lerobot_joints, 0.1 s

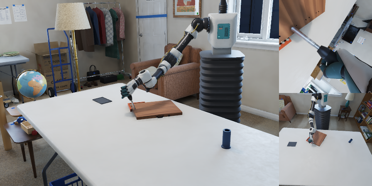R joints 12 39 53 -28 -26 -10, 446 -716 131, -1 -93 -37, 97 8 -23, 0, tips 35 64 102, 20 37 68, 6 36 68, -9 33 63, -22 31 59. Torso joints 420. Base. Camera 2206 -254 692, -94 -17 -29, -17 98 -4
{"j1.pos": 11.7, "j2.pos": 38.6, "j3.pos": 52.8, "j4.pos": -27.9, "j5.pos": -26.1, "j6.pos": -9.7, "grip.pos": 0, "thumb_x.pos": 34.9, "thumb_y.pos": 63.5, "thumb_z.pos": 102.5, "index_x.pos": 20.1, "index_y.pos": 37.4, "index_z.pos": 68.3, "middle_x.pos": 5.5, "middle_y.pos": 36.3, "middle_z.pos": 68.0, "ring_x.pos": -9.2, "ring_y.pos": 33.1, "ring_z.pos": 63.5, "little_x.pos": -21.8, "little_y.pos": 31.5, "little_z.pos": 59.4, "t1.pos": 420.2, "forward.pos": 0.0, "left.pos": 0.0, "turn_left.pos": 0.0}

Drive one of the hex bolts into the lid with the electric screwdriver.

{"j1.pos": 8.0, "j2.pos": 39.9, "j3.pos": 58.6, "j4.pos": -30.9, "j5.pos": -28.9, "j6.pos": -5.2, "grip.pos": 0, "thumb_x.pos": 34.5, "thumb_y.pos": 64.8, "thumb_z.pos": 102.3, "index_x.pos": 20.8, "index_y.pos": 46.3, "index_z.pos": 56.2, "middle_x.pos": 5.1, "middle_y.pos": 45.3, "middle_z.pos": 58.0, "ring_x.pos": -10.4, "ring_y.pos": 42.9, "ring_z.pos": 52.3, "little_x.pos": -23.1, "little_y.pos": 41.6, "little_z.pos": 45.8, "t1.pos": 420.3, "forward.pos": 0.0, "left.pos": 0.1, "turn_left.pos": 0.0}
